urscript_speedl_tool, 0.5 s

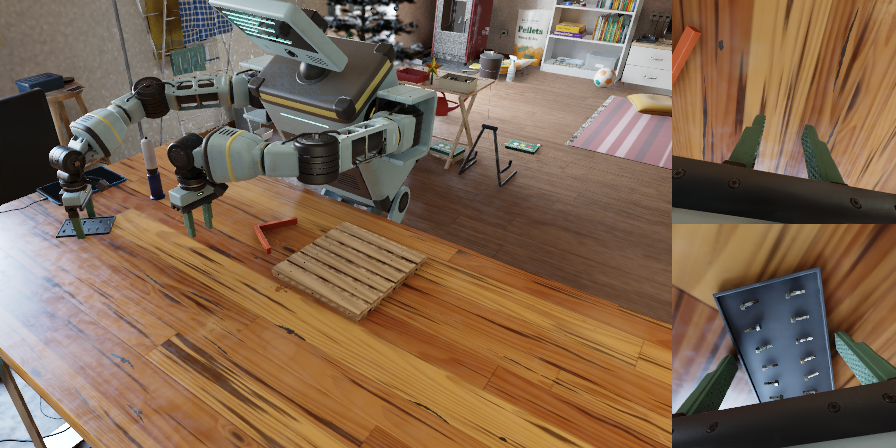R -739 805 1290, 0 100 0, 15 0 -99, 110. L -337 686 1083, 0 100 1, -63 0 -78, 41. Base. Camera 818, 0 53 85, 100 -1 0

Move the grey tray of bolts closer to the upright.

speedl(in_tool([0.000, 0.000, 0.000, 0.00, 0.00, 0.00]), a=5) # right
rq_move(56) # right
speedl(in_tool([0.000, 0.000, 0.000, 0.00, 0.00, 0.00]), a=5) # left
rq_move(159) # left
set_base([0.000, 0.000, 0.000])
